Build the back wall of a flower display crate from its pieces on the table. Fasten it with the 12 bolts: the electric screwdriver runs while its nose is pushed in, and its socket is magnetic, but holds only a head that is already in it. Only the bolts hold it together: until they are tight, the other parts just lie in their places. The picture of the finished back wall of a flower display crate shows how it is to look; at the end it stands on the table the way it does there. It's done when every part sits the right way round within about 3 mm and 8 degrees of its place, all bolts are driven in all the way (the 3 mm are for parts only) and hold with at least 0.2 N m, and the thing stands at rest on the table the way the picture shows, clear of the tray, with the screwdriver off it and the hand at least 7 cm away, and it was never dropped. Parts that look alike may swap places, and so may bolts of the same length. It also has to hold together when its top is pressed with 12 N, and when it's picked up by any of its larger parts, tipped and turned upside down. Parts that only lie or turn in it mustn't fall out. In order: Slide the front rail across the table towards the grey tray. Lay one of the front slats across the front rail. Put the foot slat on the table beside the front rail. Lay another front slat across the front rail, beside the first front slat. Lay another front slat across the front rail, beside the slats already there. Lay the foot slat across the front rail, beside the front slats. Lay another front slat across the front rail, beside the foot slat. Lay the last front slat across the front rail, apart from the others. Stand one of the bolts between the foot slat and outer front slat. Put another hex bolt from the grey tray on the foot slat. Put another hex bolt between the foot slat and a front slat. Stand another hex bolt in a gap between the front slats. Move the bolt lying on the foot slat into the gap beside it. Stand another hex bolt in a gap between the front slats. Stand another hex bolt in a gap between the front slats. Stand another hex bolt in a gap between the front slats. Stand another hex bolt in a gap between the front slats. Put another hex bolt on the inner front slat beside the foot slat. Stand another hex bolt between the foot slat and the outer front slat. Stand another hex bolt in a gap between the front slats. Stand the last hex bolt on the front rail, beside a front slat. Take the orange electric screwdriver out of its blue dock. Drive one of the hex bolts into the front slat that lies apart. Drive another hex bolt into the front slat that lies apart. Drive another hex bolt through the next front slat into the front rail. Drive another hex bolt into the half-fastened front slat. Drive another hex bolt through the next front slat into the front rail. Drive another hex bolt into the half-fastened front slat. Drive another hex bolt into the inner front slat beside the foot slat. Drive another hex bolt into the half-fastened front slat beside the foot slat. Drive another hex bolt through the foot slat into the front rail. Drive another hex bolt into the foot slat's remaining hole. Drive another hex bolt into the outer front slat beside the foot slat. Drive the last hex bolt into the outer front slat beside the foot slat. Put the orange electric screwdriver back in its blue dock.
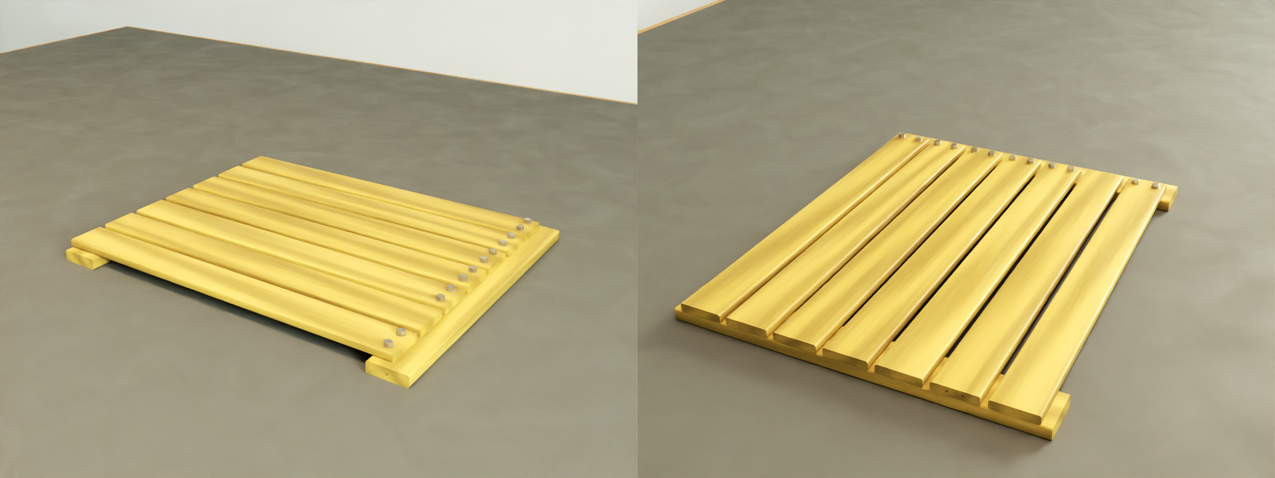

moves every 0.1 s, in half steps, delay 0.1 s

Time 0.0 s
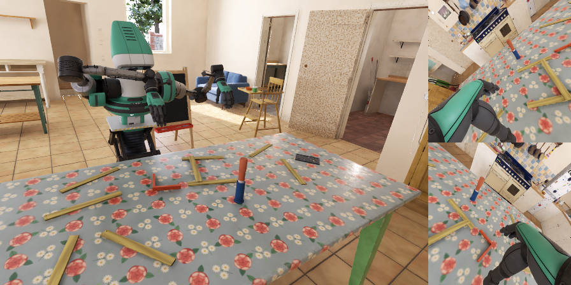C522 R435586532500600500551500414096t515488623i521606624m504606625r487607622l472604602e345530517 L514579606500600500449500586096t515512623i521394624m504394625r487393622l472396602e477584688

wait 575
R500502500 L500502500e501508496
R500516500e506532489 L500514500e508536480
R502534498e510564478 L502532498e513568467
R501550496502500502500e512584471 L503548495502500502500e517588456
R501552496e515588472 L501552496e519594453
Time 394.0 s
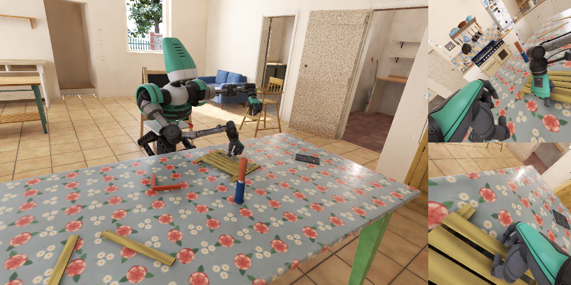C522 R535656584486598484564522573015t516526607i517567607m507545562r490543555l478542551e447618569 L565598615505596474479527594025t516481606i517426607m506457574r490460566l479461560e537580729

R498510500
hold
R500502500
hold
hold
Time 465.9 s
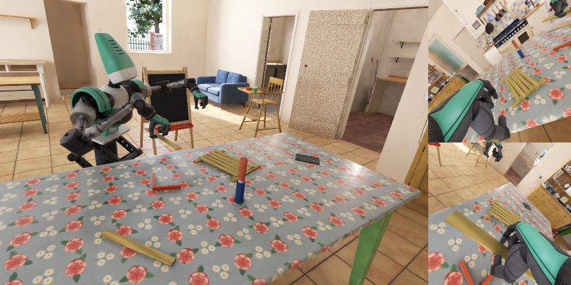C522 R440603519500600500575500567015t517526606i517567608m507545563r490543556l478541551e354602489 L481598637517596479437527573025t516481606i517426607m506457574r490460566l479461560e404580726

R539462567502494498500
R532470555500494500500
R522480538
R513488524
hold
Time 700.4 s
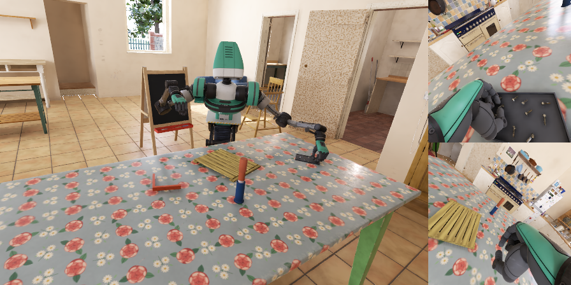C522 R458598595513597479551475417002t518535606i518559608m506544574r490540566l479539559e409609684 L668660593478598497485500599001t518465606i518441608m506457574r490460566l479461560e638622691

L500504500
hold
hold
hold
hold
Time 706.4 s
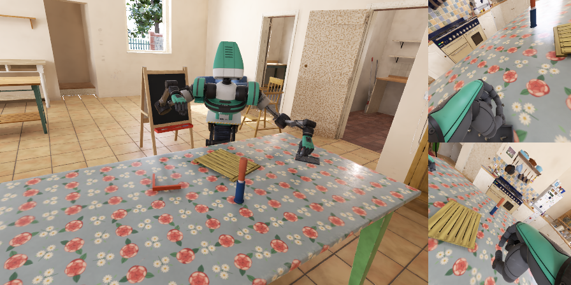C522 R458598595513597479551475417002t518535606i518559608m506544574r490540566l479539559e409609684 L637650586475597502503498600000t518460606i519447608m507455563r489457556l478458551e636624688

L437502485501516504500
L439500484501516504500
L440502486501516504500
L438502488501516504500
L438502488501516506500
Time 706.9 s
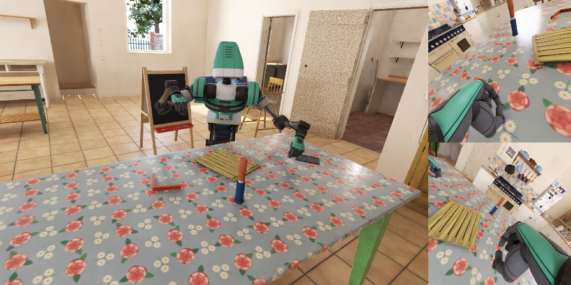C522 R458598595513597479551475417002t518535606i518559608m506544574r490540566l479539559e409609684 L620651582472596507518498598000t518460606i519447608m507455563r489457556l478458551e632626682

L440500486501516506500
L439502484501516504500
L440502486501516504500
L440502486501516504500
L440502486501516504500
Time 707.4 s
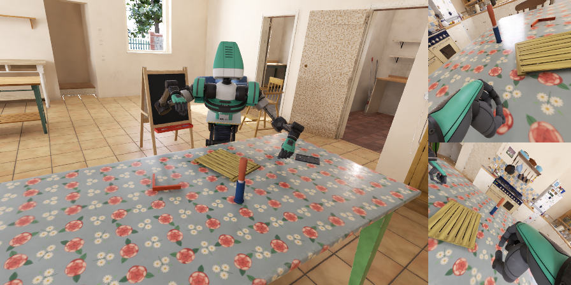C522 R458598595513597479551475417002t518535606i518559608m506544574r490540566l479539559e409609684 L604651579470595513532498595000t518460606i519447608m507455563r489457556l478458551e627627675

L438502486499514504500
L438502486499514504500
L440504486501516504500
L440504486501516504500
L438502486501516504500
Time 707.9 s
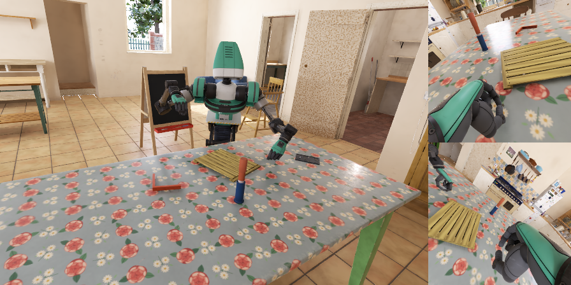C522 R458598595513597479551475417002t518535606i518559608m506544574r490540566l479539559e409609684 L587652575469593518546498589000t518460606i519447608m507455563r489457556l478458551e619628667

L436500487500516502500
L436500487500516502500
L436502485501516504500
L437502485501514504500
L442502488501514504500
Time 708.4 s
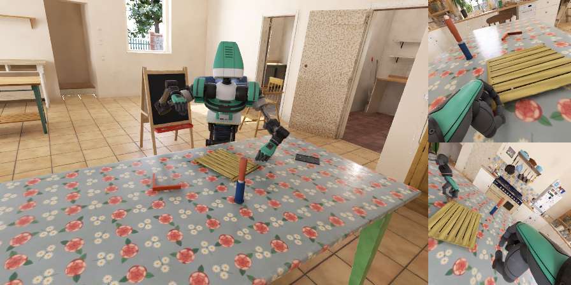C522 R458598595513597479551475417002t518535606i518559608m506544574r490540566l479539559e409609684 L570653571469592524559499581000t518460606i519447608m507455563r489457556l478458551e610626659

L450502488498512502500
L461500490498510502500
L474500495500506502500
L485500499500504502500
L494500499
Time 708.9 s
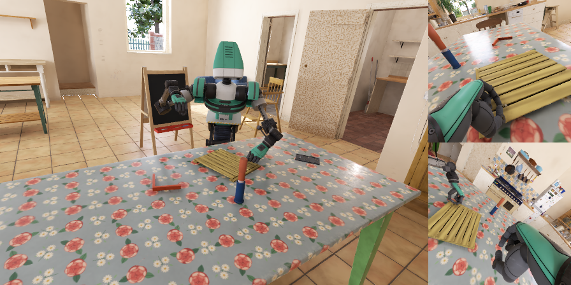C522 R458598595513597479551475417002t518535606i518559608m506544574r490540566l479539559e409609684 L558654568470591527567500574000t518460606i519447608m507455563r489457556l478458551e602624653

hold
hold
hold
Lt501495497
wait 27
L498500502
L495502505
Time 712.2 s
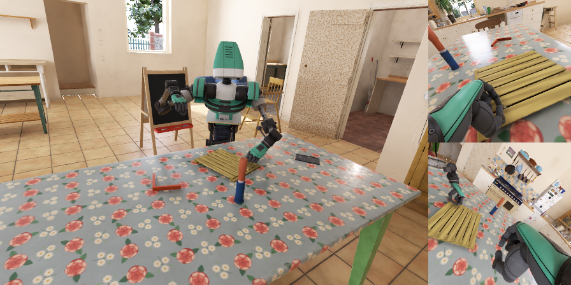C522 R458598595513597479551475417002t518535606i518559608m506544574r490540566l479539559e409609684 L557654568470591527568501574000t518460606i519447608m507455563r489457556l478458551e602624652

L489506508
L486510511500500498500
L488512511
L491512508
L495510505
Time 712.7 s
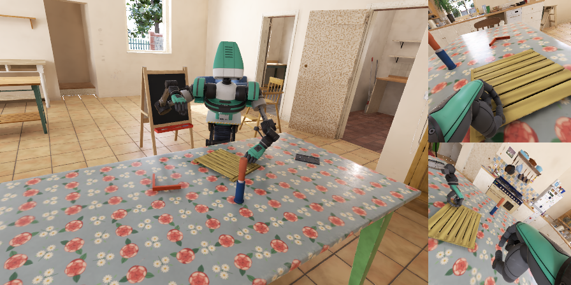C522 R458598595513597479551475417002t518535606i518559608m506544574r490540566l479539559e409609684 L555656571470592527568500574000t518460606i519447608m507455563r489457556l478458551e602626654

L498506502t501496498i501504497
Lt500499499i500501499m500500501
Lt500503501i499496501m500501505r500502504l501501504
Lt500505501i499494501m500501506r501503506
L500500500i499495501m499500506r500503507l501501505
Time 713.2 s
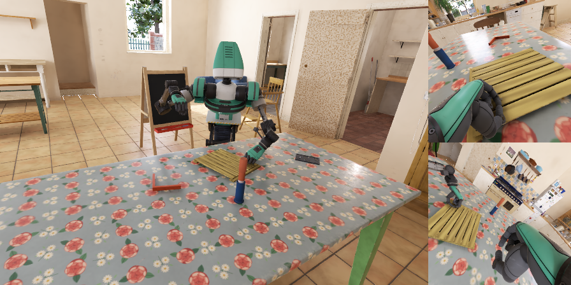C522 R458598595513597479551475417002t518535606i518559608m506544574r490540566l479539559e409609684 L554657571470592527568500574000t517460605i519447607m507455564r490457557l478459552e602627655

Lm499500506r500501505l501501504
Lt500502501i500498501r500500503l501501503
Lt500503500i500497500m500501503r500500502l500501502
hold
Lt500502500i499498500m500500501r500500501l500500501
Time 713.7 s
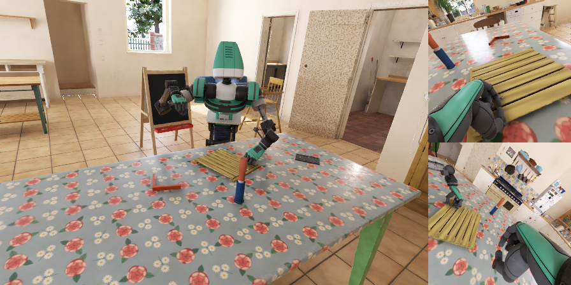C522 R458598595513597479551475417002t518535606i518559608m506544574r490540566l479539559e409609684 L554657571470592527568500574001t518465606i519441608m506456573r490460565l479461559e602627655

Lm500500501
hold
hold
hold
hold
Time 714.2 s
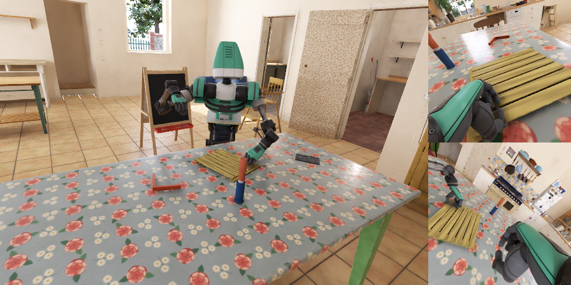C522 R458598595513597479551475417002t518535606i518559608m506544574r490540566l479539559e409609684 L554657571470592527568500574003t518466606i518440608m506457574r490460566l479461559e602627655

hold
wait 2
Li500500501
hold
hold
L500500500
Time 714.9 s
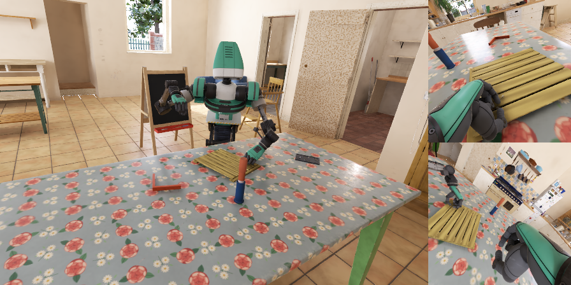C522 R458598595513597479551475417002t518535606i518559608m506544574r490540566l479539559e409609684 L554657571470592527568500574003t518466606i518440608m506457574r490460566l479461559e602627655

Li500499500
hold
hold
hold
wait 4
Li499500500
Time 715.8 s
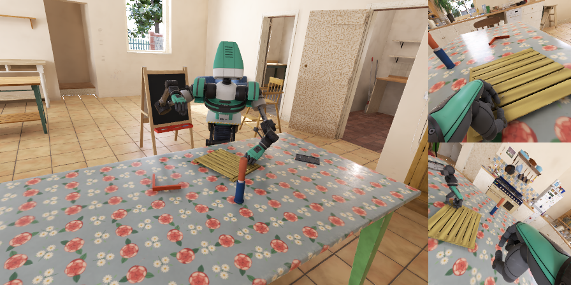C522 R458598595513597479551475417002t518535606i518559608m506544574r490540566l479539559e409609684 L554657571470592527568500574003t518466606i518440608m506457574r490460566l479461559e602627655

hold
hold
hold
hold
hold
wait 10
